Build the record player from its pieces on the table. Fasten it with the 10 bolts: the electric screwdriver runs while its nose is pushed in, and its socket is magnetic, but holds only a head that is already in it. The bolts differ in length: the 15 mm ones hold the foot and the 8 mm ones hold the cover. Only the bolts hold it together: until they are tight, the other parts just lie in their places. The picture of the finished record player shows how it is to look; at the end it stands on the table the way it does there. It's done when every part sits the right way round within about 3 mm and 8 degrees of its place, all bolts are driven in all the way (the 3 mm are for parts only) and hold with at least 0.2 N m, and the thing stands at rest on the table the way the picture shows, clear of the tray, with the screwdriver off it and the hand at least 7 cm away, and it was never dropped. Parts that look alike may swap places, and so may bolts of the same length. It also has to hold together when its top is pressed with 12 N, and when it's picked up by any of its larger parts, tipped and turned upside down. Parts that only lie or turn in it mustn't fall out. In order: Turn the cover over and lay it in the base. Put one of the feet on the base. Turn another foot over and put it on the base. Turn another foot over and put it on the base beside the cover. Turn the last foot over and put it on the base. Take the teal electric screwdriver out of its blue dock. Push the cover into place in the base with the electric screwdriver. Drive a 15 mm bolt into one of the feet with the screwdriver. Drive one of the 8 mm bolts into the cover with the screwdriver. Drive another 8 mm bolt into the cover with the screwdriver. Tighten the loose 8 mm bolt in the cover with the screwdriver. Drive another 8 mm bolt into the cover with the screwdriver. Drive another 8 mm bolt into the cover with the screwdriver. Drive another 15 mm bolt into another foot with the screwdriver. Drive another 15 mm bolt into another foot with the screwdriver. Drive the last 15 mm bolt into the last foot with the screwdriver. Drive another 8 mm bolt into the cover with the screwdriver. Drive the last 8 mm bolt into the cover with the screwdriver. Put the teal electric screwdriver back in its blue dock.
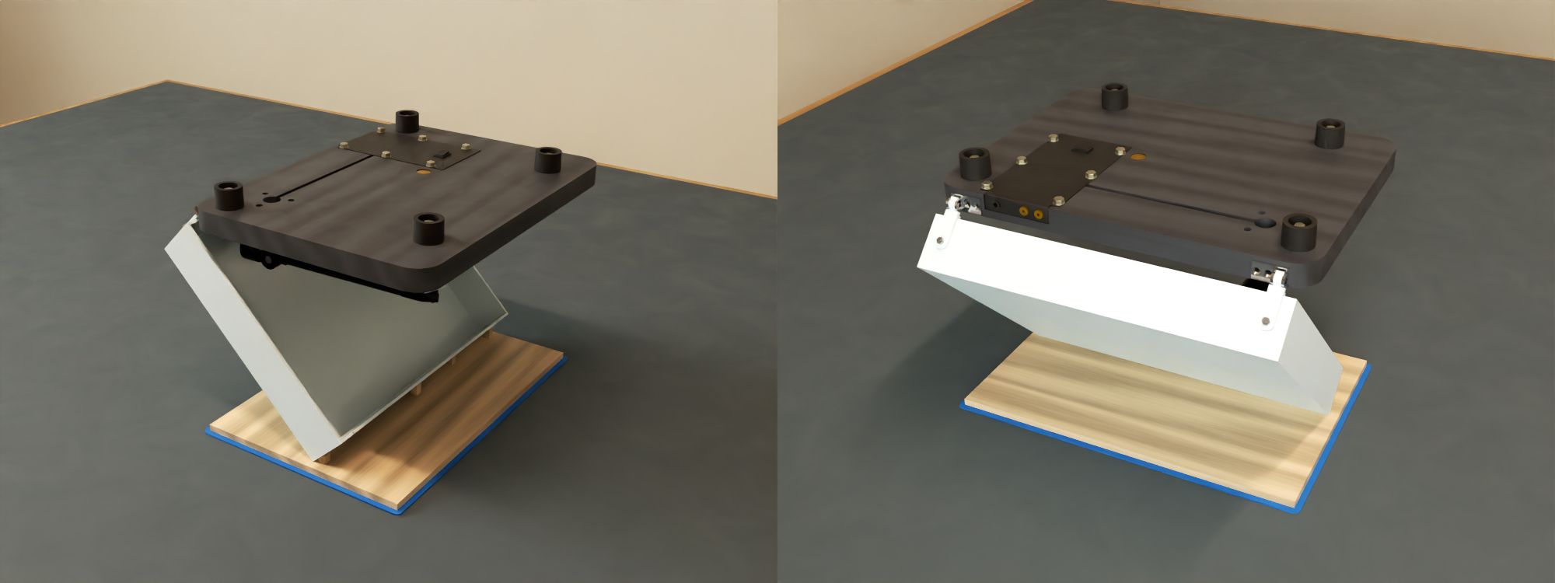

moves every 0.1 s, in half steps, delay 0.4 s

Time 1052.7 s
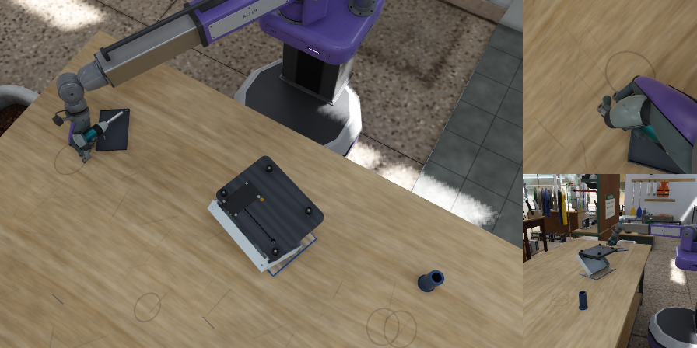C567 R366816399552560440427568506000t535565602i518532574m506529574r492526568l481528569e384766442

R487500514502514500500
R496500507
hold
hold
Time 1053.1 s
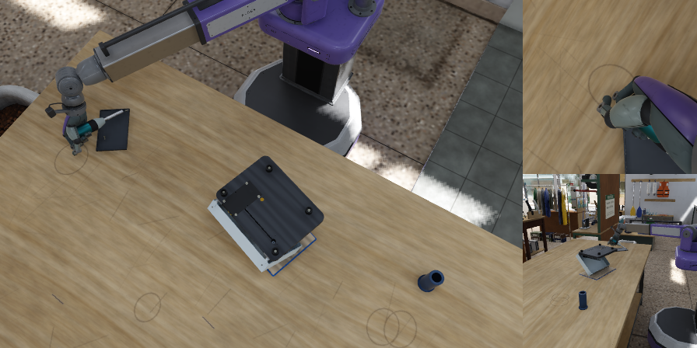C567 R358816404539560431429568519000t535565602i518532574m506529574r492526568l481528569e382766447

R500496502l502500483
hold
hold
hold
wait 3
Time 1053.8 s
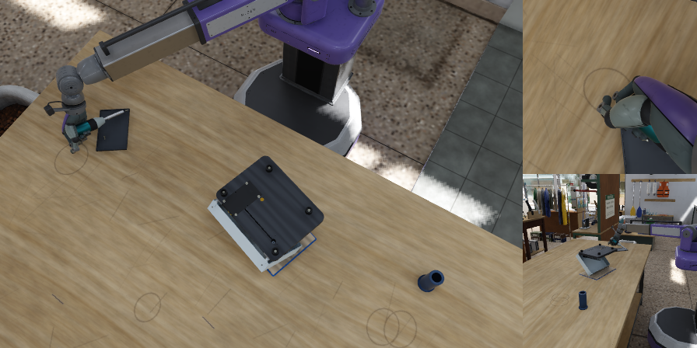C567 R356817405537560429430568522000t535565602i518532574m506529574r492526568l481527569e382767448

Rl502500482
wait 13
Rl501499483
hold
hold
R500496502502500501500
R499498504508504506500
R498502507513508511500
R494504510519512516500l502500482
R492506510521514517500
R490506511523514519500
R491506513524514521500
R492504510521512519500
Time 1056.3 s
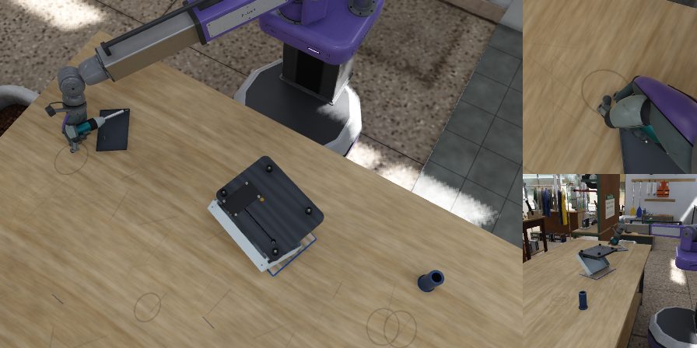C567 R356818406532565431428564527000t535565602i518532574m506529574r492526568l481527569e384767447

R496502509519510516500
R498500507
R503500505505504503500
R505500505
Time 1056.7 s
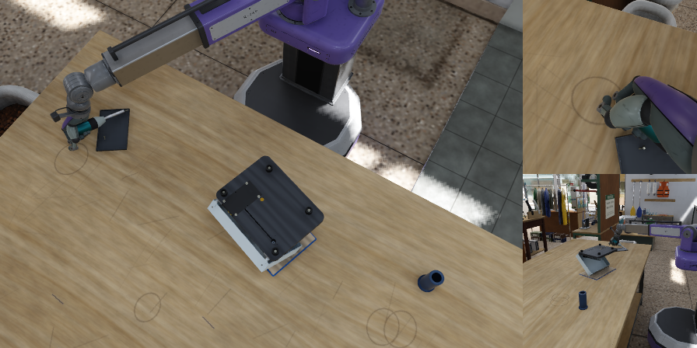C567 R353820408517577439424550541000t535565602i518532574m506529574r492526568l481527569e390767442

R505500505r499500497
R503498503502500500500
R505496503500498498500
R508494500492494492500r500500497
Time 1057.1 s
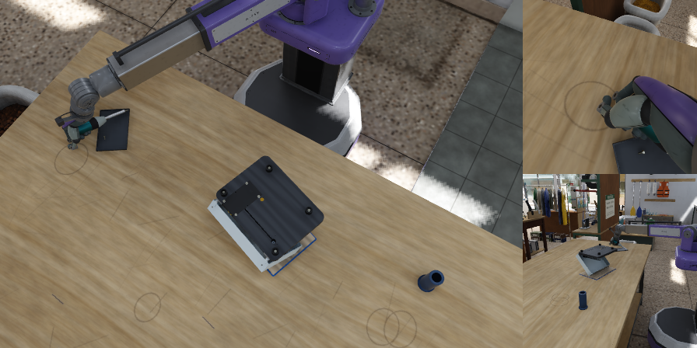C567 R352821410509582444423541549000t535565602i518532574m506529574r492526568l481527569e393767440

R512492497483490484500
R514492497478488477500l502500482
R514490497473486476500
R514488497473486476500
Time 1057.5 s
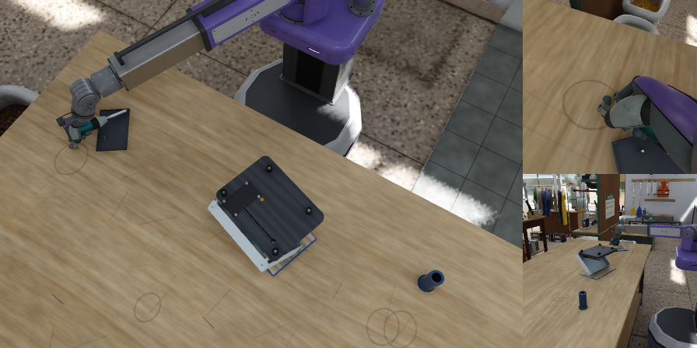C567 R353822410509582444423542548000t535565602i518532574m506529574r491526568l481527569e393768440

R514488497474488478500
R514488498476488477500
R512488499478488479500
R503494503492498494500
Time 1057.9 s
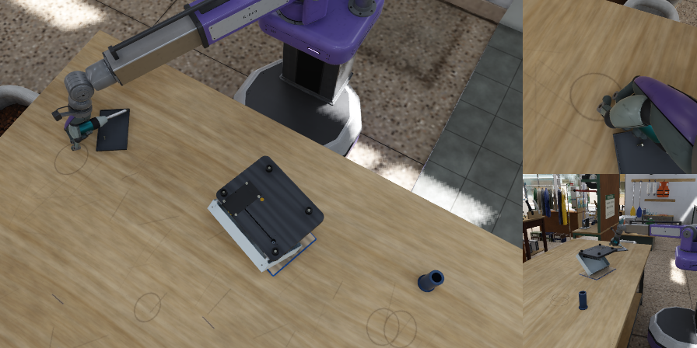C567 R355820408524572435426557536000t535565602i518532574m506529574r492526568l481528569e388767445

R496500507509508510500
R492504508521514519500
R494504508521512519500
R499498504506504507500
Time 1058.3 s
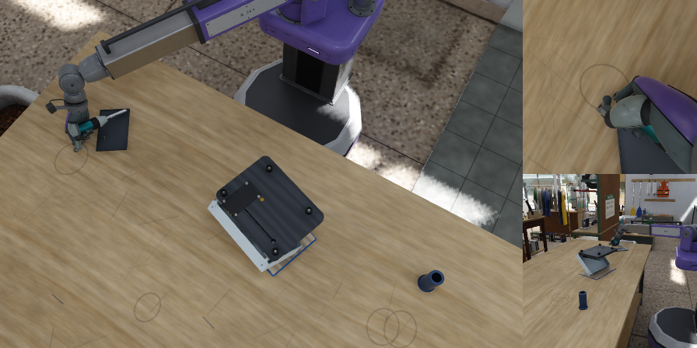C567 R358818407540556428433572519000t535565602i518532574m506529574r492526568l481528569e382769451

R506492499489496490500
R509490496480490480500t498502500
R510488498480490480500
R504494501495498495500t499501500
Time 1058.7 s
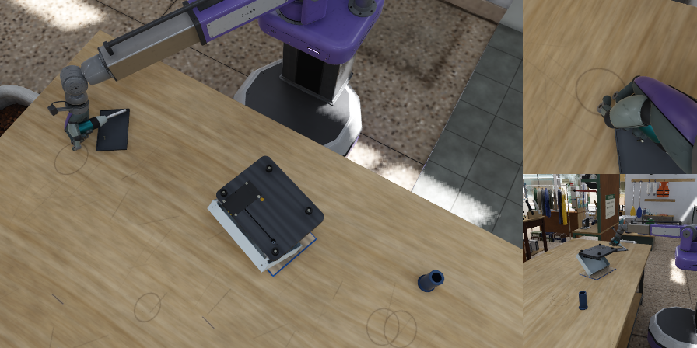C567 R356819408531566431429564529000t535565602i518532574m506529574r492526568l481528569e385768448

R497500505511506510500t499501499l502499483
R493504506521512519500
R492506508524514523500t499501499
R492504508527514524500
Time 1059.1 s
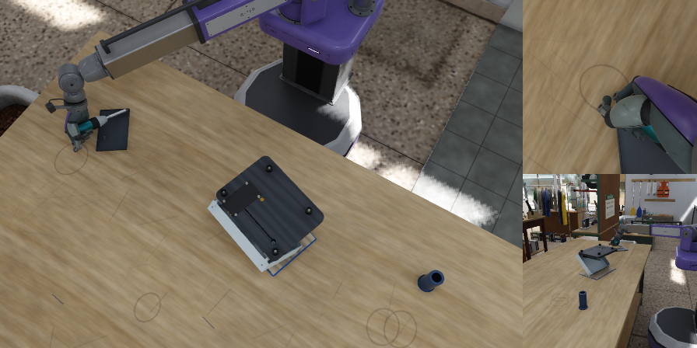C567 R358818407540555427434572519000t535565603i518532574m506529574r492526568l481528569e381769452

R494502508523514519500
R501498504506506507500
R508492500489496490500
R512488497479488481500
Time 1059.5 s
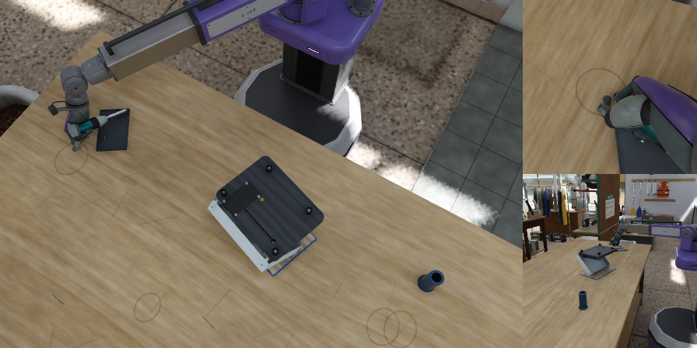C567 R356819408530566431428563529000t535565602i518532574m506529574r492526568l481527569e386768448

R512488497476488479500t498502499
R512486497476488477500
R510488499479490481500
R503494503495498495500l501500483
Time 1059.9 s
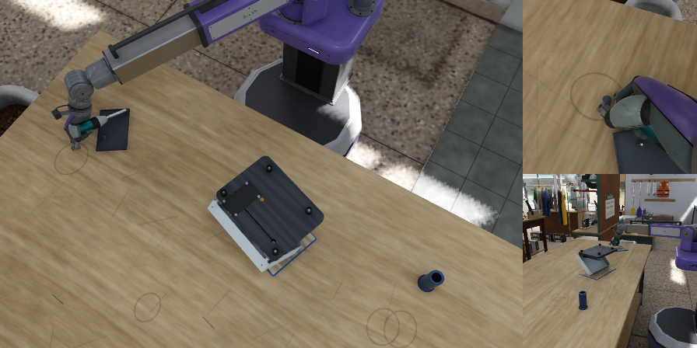C567 R356820409525571434426558535000t535564602i518532574m506529574r492526568l481527569e388767446

R498500507511508510500t498502499
R494504508521512519500r500500497
R495504505521512519500
R501500504508506506500t498502499
